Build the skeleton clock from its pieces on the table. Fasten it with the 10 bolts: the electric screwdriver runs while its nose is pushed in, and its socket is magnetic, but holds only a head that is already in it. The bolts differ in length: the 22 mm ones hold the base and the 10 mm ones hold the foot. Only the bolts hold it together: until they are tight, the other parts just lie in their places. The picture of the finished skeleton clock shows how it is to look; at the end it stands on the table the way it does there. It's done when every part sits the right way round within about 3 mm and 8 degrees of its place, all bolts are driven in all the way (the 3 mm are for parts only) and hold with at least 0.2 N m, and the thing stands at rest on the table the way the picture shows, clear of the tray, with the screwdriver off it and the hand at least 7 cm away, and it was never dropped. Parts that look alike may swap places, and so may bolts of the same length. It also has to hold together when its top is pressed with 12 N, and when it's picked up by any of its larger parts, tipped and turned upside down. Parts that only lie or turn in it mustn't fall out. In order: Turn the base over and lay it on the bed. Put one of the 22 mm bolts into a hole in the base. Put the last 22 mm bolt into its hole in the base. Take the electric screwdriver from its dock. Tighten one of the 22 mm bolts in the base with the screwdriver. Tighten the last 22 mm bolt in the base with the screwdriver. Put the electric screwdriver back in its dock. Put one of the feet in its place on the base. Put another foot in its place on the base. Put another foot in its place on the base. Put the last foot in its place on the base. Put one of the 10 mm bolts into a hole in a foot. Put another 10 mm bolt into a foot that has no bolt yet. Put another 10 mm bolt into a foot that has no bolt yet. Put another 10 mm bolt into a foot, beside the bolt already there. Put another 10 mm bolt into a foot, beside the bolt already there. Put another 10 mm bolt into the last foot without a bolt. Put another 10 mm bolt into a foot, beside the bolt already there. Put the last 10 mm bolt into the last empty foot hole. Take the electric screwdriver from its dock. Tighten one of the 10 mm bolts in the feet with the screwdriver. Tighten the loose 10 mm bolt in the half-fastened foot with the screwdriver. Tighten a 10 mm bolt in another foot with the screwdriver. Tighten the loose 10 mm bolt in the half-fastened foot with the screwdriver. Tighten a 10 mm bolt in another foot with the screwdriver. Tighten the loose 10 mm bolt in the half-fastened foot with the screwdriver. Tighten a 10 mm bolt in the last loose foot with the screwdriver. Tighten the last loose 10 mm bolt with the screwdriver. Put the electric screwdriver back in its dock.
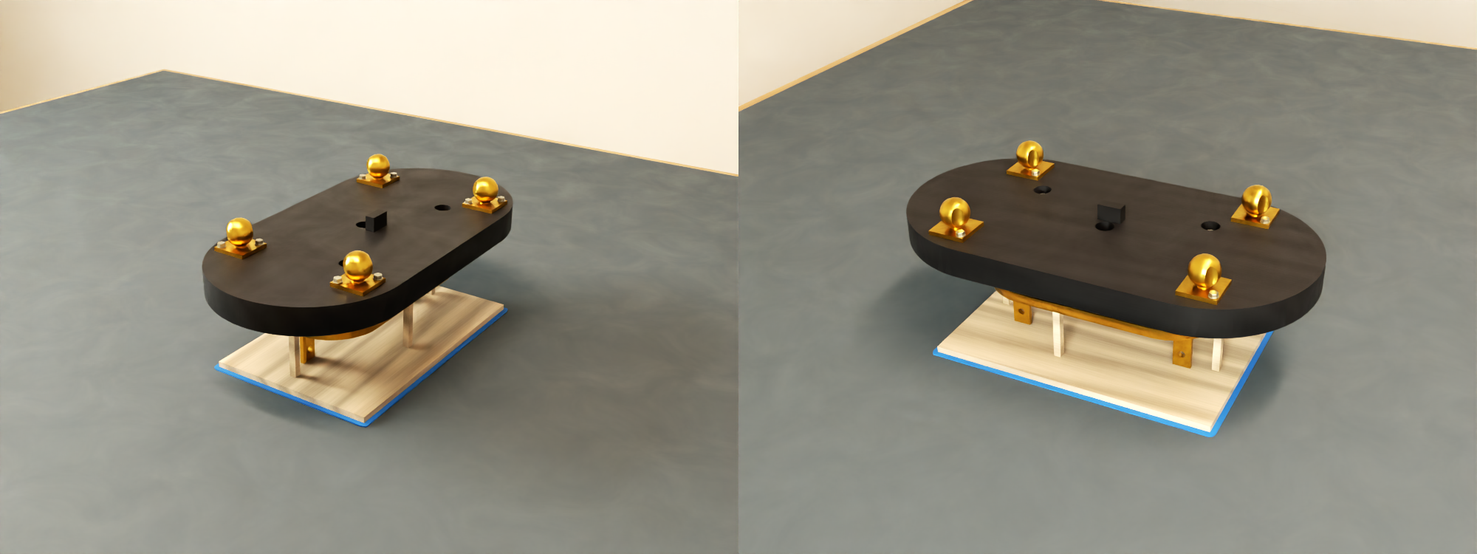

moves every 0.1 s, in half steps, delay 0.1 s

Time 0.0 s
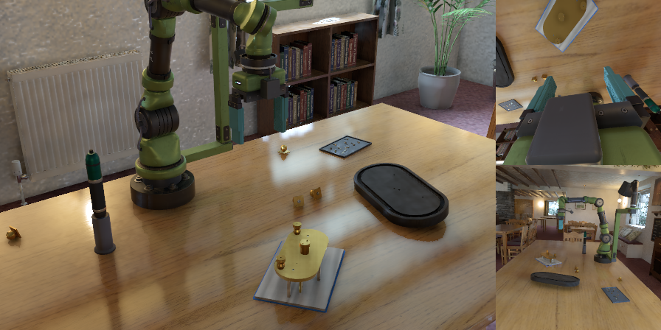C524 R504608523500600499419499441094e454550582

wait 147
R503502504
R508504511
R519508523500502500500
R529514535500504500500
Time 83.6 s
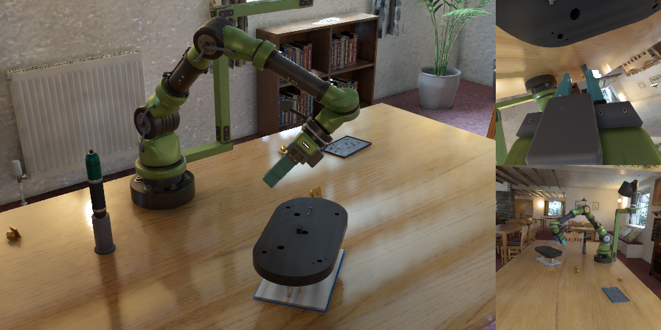C524 R509639533430570485493472404030e482568565

R514492479498444519500
R521496480498444521500
R525500481496446523500
R530504484496448523500e512504512
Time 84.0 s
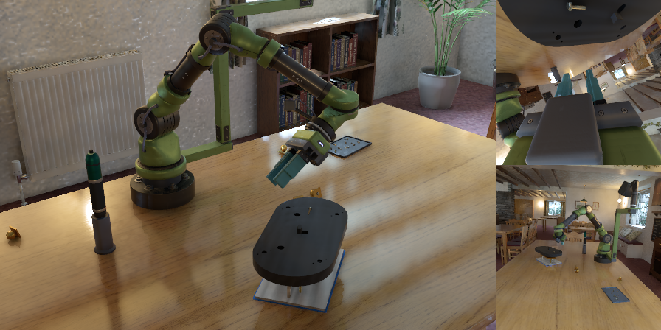C524 R513637529433558453538473412030e484567571

R532506488497448525500
R537512491495448527500
R540518494495448527500
R543522500495450527500
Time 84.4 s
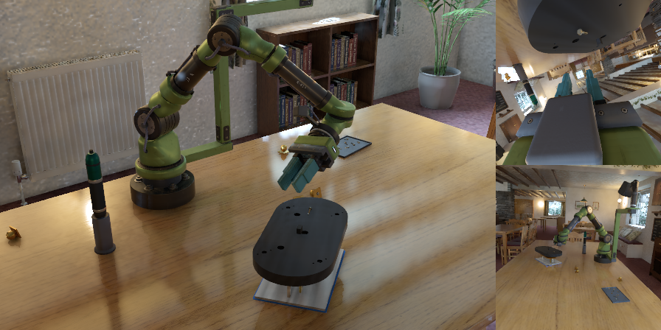C524 R520639526447543427574481435030e488568574

R543524502495456525500
R539524503494464523500
R533522504495470517500
R523516506498480513500
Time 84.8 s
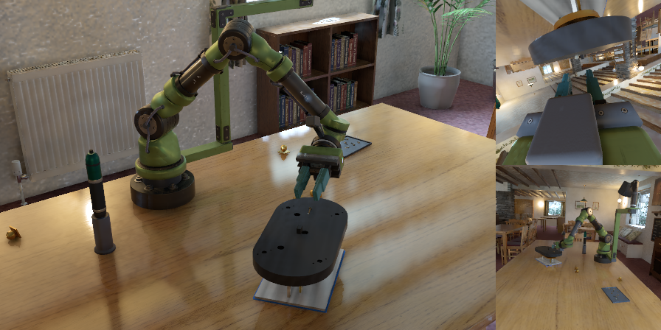C524 R529645527465532412592495462030e493572578

R513508504500488508500
R506504501
hold
hold
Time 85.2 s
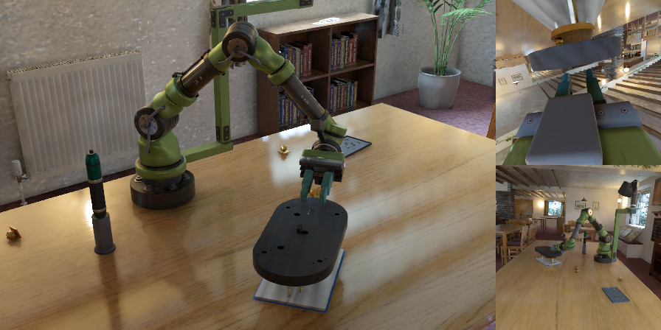C524 R532646528471530409595500469030e495573579

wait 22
R498502500
R496506499500498500500
R496512499500496500500
R496514499500496500500
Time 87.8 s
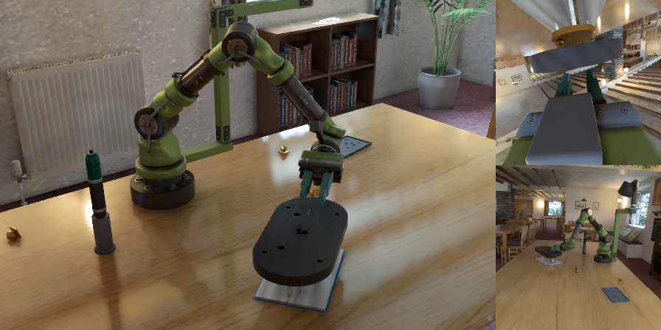C524 R532647527472530409595500470030e495573578

R496514499e502506489
R496512501500498500500
R498508500
R500504500
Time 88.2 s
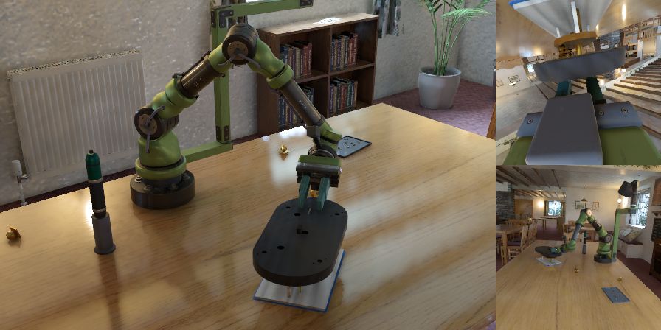C524 R531650527474530408596500472030e495574577

R500502500
R500500500500500500470
R500500500
hold
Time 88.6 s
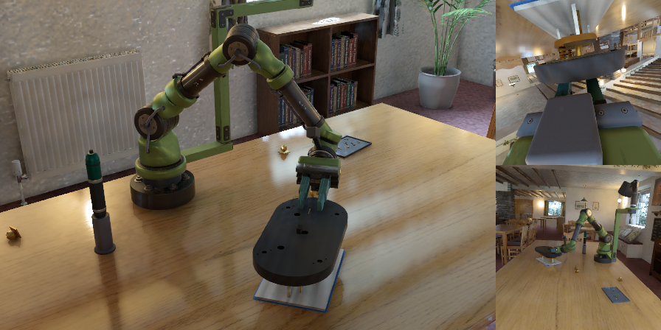C524 R531650527474530408596500472028e495574577

hold
hold
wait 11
R498496500
R498490500502500500500
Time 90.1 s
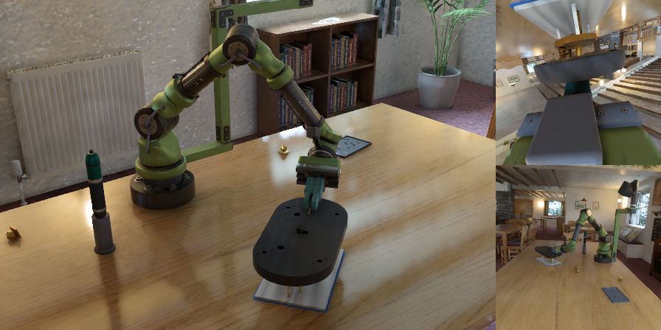C524 R531650527474530408596500472006e495574577

R498482498506500499500
R498472498511500496500
R497462496521498494500
R495454495531496492500
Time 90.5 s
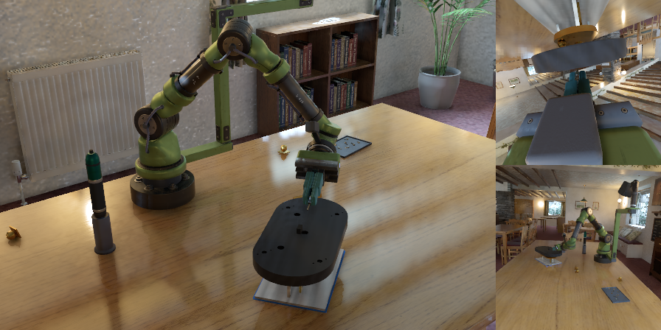C524 R530647527474534410596500472006e492571577

R495450493540496488500
R492454491548496487500
R492460489552494486500
R492470489554494486500
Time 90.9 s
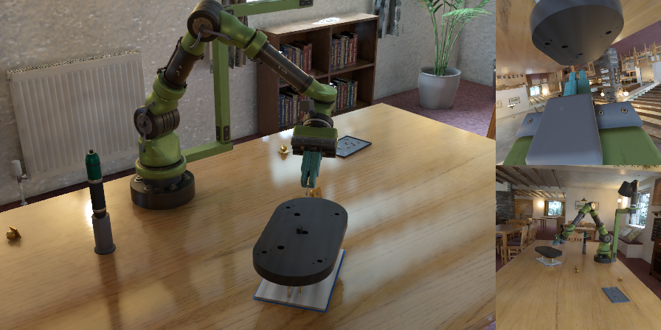C524 R529636526480561423597500475006e475559575

R494482491554494486500
R492494491554494486500
R490504492557494487500e466504462
R490516492557494489500
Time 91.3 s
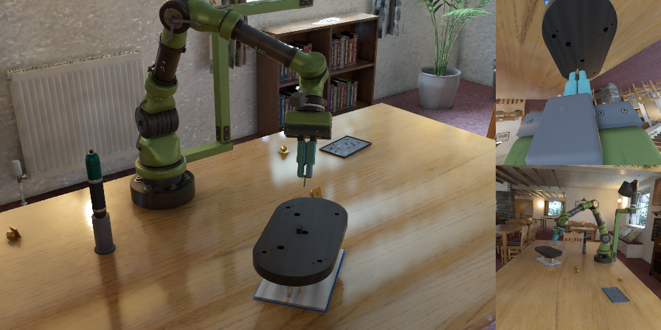C524 R527632523491588453598499479006e462555573

R488528490557494489500
R488538492553494490500
R491544494547494491500
R493544495537496493500
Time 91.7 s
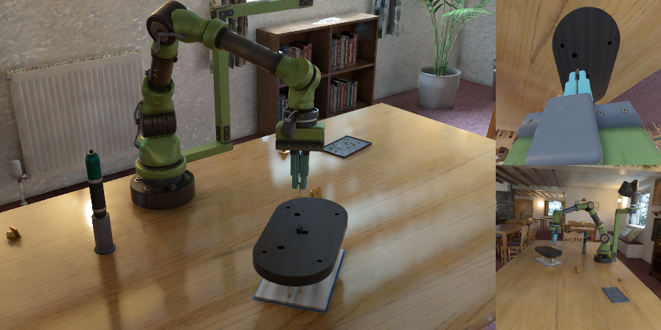C524 R524637521500600494599499483006e458560560

R495542497529498494500
R498534498520498496500
R500526500510498498500
R500518502
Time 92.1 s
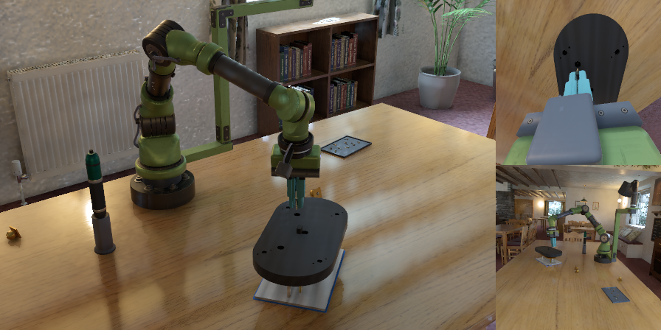C524 R523646520504598517599498486006e457567549

R498510502
R498504500
R500502500
hold
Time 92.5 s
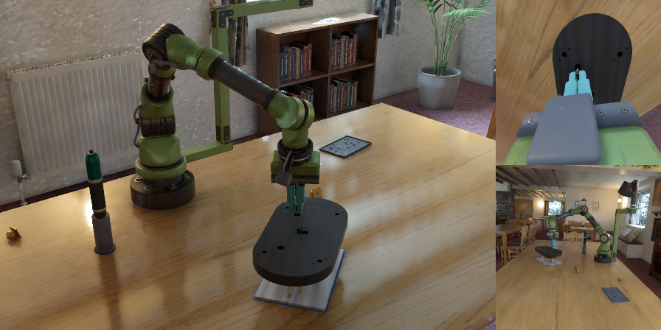C524 R523649521504598518599498486006e457568548

R500500500
hold
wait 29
R500504502502500502500
R501506504
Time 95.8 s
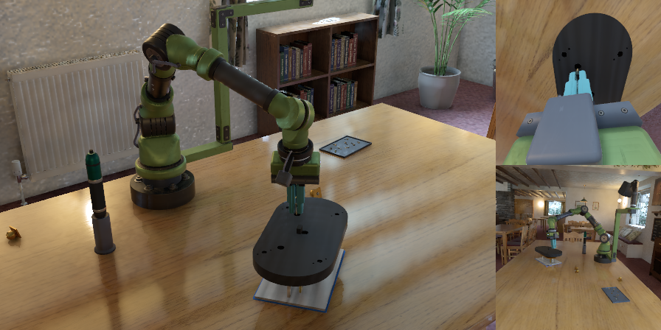C524 R523649521504598518599499486006e457568548

R503508504500500502500
R503510504
R502508502
R500506500
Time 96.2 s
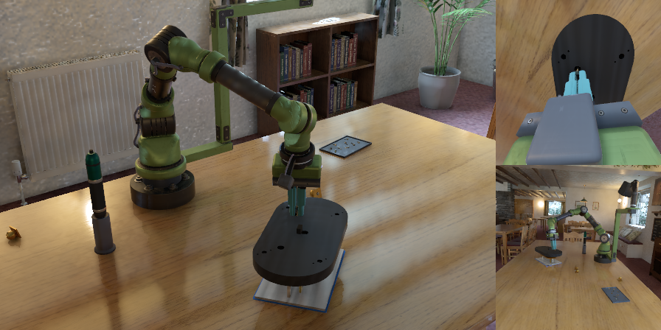C524 R523651521503598519599500486006e458569548

R500504500
R500504500
hold
hold
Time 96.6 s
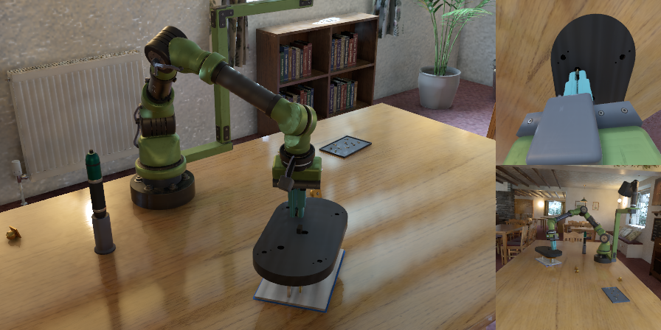C524 R524652522503598519599500486006e458570547

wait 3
R500500500
R500502500
R498504500
R498506500
R500506500500500500515
R500504500500500502506
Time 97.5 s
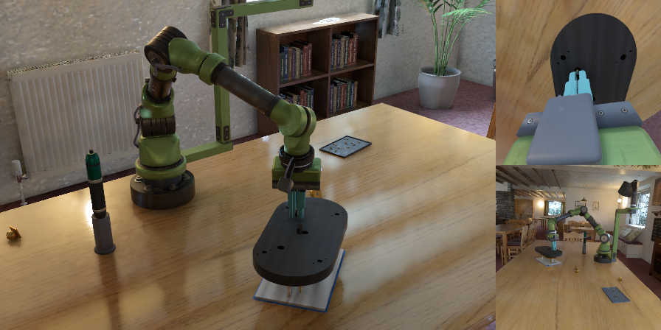C524 R523653522503598519599500486006e458570547

R500502500
R500500500500500500500
hold
hold
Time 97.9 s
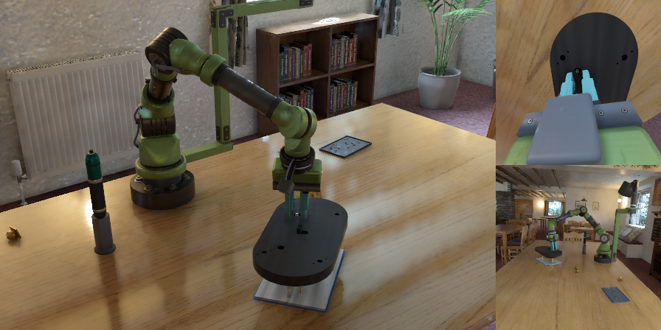C524 R523653522502598519599500486012e459570547

hold
hold
hold
hold
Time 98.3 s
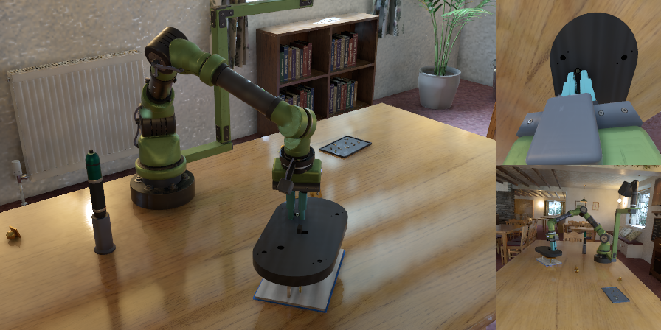C524 R523653522503598519599500486012e459570547

hold
hold
hold
hold
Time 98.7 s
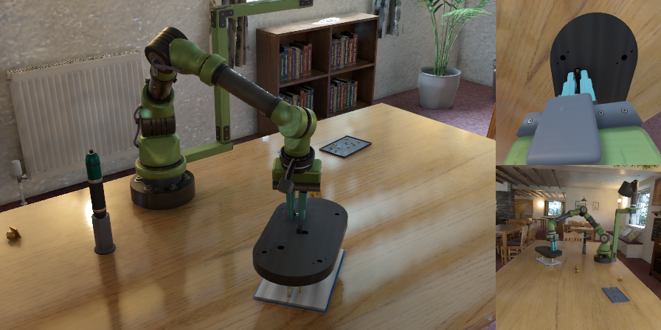C524 R523653522503598519599500486012e459570547

hold
hold
hold
hold
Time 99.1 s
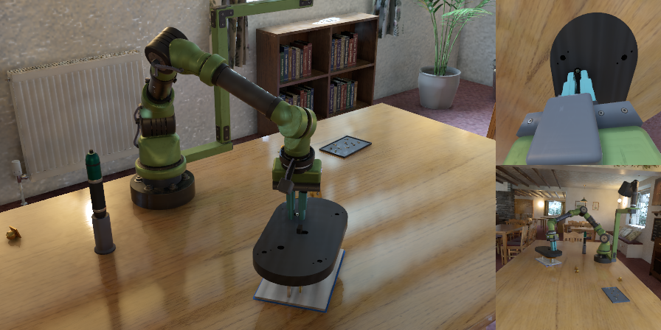C524 R523653522503598519599500486012e459570547

hold
hold
hold
hold
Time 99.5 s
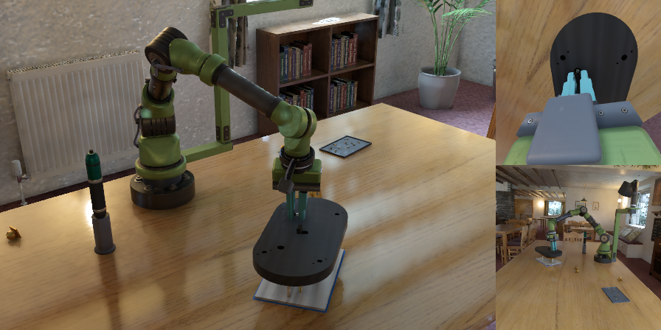C524 R523653522503598519599500486012e459570547

hold
hold
hold
hold
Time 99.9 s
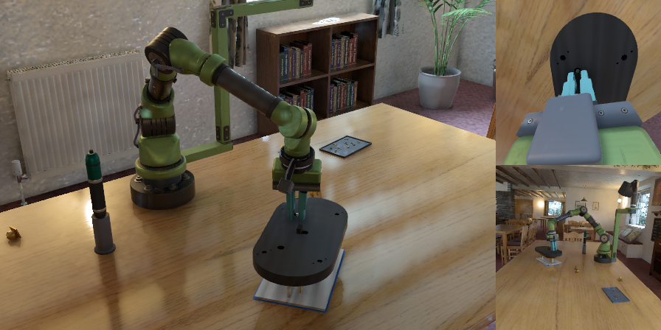C524 R523653522503598519599500486012e459570547

hold
hold
hold
hold
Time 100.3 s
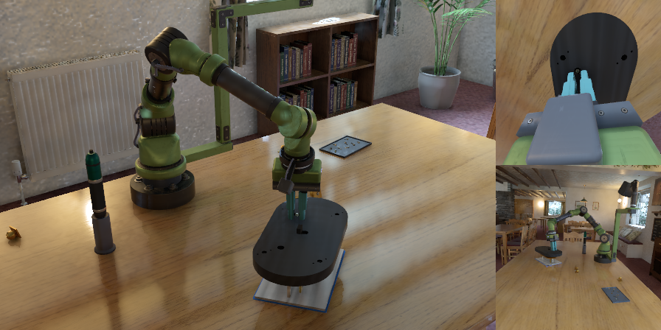C524 R523653522503598519599500486012e459570547

hold
hold
hold
hold
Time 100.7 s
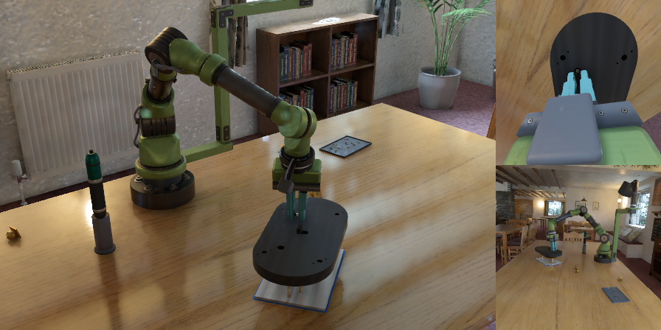C524 R523653522503598519599500486012e459570547

hold
hold
hold
hold
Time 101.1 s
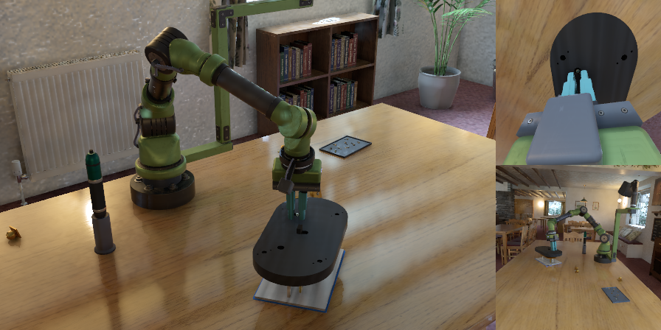C524 R523653522503598519599500486012e459570547

hold
hold
hold
hold
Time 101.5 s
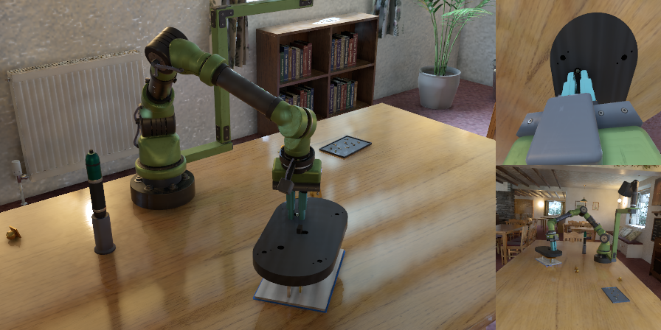C524 R523653522503598519599500486012e459570547

hold
hold
hold
hold
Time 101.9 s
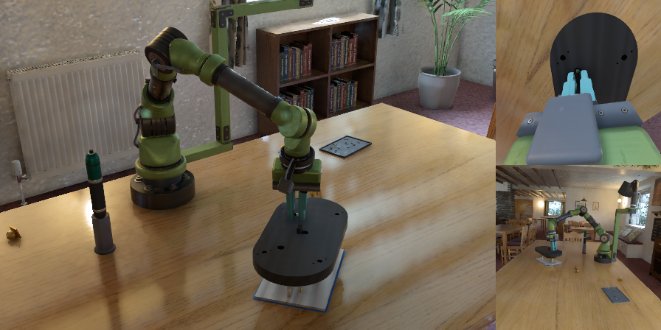C524 R523653522503598519599500486012e459570547

hold
hold
hold
hold
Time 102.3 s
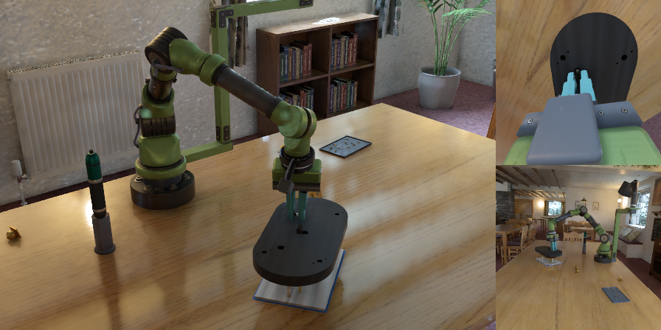C524 R523653522503598519599500486012e459570547

hold
hold
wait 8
R500496498
R500492498
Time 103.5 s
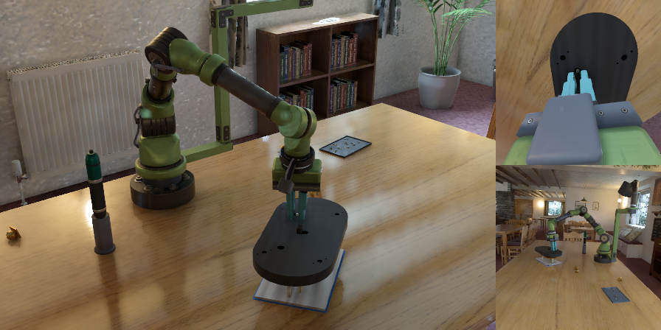C524 R523653522503598519599500486012e459570547

R500488500
R503484504498502500500
R507482513496508501500
R510482529494516501518
